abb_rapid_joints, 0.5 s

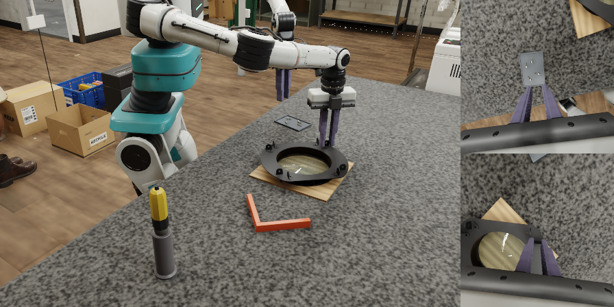R joints 80 25 -96 70 -97 77 -56, 557 -164 817, 2 -2 -100, 98 20 2, 18. L joints 93 25 -107 104 -94 75 42, 425 86 862, 4 3 -100, -61 -79 -5, 24. Torso joints 369. Base. Camera 373 -1291 1400, -9 87 -49, 100 10 0
T_ROB_R: MoveAbsJ [80.2,25.1,-95.9,70.1,-96.8,77.3,-55.6], vmax, fine, tool0;
T_ROB_R: g_MoveTo 17.7;
T_ROB_L: MoveAbsJ [93.3,25.1,-107.3,104.3,-94.2,75.0,41.8], vmax, fine, tool0;
T_ROB_L: g_MoveTo 24.5;
Set_torso [369.2];
Set_base [0.0,0.0,0.0];

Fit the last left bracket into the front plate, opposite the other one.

T_ROB_R: MoveAbsJ [80.1,25.2,-96.0,70.4,-96.9,77.1,-55.3], vmax, fine, tool0;
T_ROB_R: g_MoveTo 32.7;
Set_base [0.0,-0.1,0.0];
